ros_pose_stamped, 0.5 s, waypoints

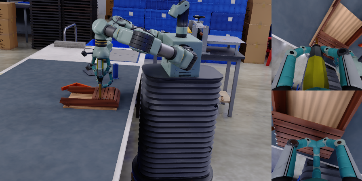R 474 90 73, 1 10 -99, -36 -93 -10, 0, tips 0 -7 132, 5 3 132, -6 3 131. L 492 221 191, 1 2 -100, 81 -59 -1, 26, tips 0 20 144, 16 -16 144, -20 -5 144. Base. Camera 489 1777 652, -11 -94 -33, -99 10 5
right_pose: {position: {x: 0.4739, y: 0.0900, z: 0.0733}, orientation: {x: -0.982, y: 0.183, z: 0.005, w: 0.051}}
right_gripper: {position: 0.0000}
right_thumb: {thumb_x: 0.0000, thumb_y: -0.0066, thumb_z: 0.1317}
right_index: {index_x: 0.0054, index_y: 0.0028, index_z: 0.1318}
right_middle: {middle_x: -0.0059, middle_y: 0.0028, middle_z: 0.1315}
left_pose: {position: {x: 0.4917, y: 0.2210, z: 0.1909}, orientation: {x: -0.891, y: -0.454, z: -0.009, w: 0.008}}
left_gripper: {position: 0.0259}
left_thumb: {thumb_x: 0.0000, thumb_y: 0.0201, thumb_z: 0.1441}
left_index: {index_x: 0.0157, index_y: -0.0157, index_z: 0.1444}
left_middle: {middle_x: -0.0200, middle_y: -0.0046, middle_z: 0.1439}
base: {forward: 0.0000, left: 0.0000, turn_left: 0.000}

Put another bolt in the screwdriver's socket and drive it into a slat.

right_pose: {position: {x: 0.4739, y: 0.0898, z: 0.0734}, orientation: {x: -0.982, y: 0.183, z: 0.005, w: 0.051}}
right_thumb: {thumb_x: 0.0000, thumb_y: 0.0004, thumb_z: 0.1270}
right_index: {index_x: -0.0036, index_y: -0.0023, index_z: 0.1240}
right_middle: {middle_x: 0.0041, middle_y: -0.0022, middle_z: 0.1236}
left_pose: {position: {x: 0.4906, y: 0.2193, z: 0.1909}, orientation: {x: -0.893, y: -0.451, z: -0.009, w: 0.003}}
left_gripper: {position: 0.0120}
left_thumb: {thumb_x: 0.0020, thumb_y: -0.0010, thumb_z: 0.1322}
left_index: {index_x: -0.0142, index_y: 0.0093, index_z: 0.1194}
left_middle: {middle_x: 0.0070, middle_y: 0.0024, middle_z: 0.1289}
base: {forward: -0.0004, left: 0.0000, turn_left: 0.000}
